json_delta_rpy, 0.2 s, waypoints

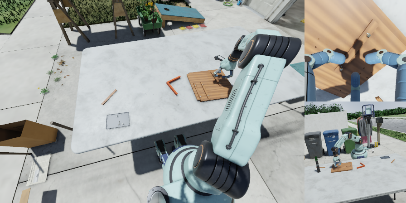R 446 -441 51, 0 -2 -100, 7 -100 2, 40, tips 0 -28 132, 24 14 133, -24 14 133. Base. Head -14 62. Camera 41 194 650, 46 -11 -88, -24 -97 0

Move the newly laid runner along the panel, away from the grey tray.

{"arm": {"position": {"x": 2.1, "y": 0.2, "z": -0.9}, "rotation": {"roll": 1.0, "pitch": -0.3, "yaw": -4.3}, "thumb": {"thumb_x": 0.0, "thumb_y": -0.2, "thumb_z": 0.0}, "index": {"index_x": 0.2, "index_y": 0.2, "index_z": -0.1}, "middle": {"middle_x": -0.2, "middle_y": 0.2, "middle_z": -0.1}}, "head": {"pan": -0.1, "tilt": -0.1}}
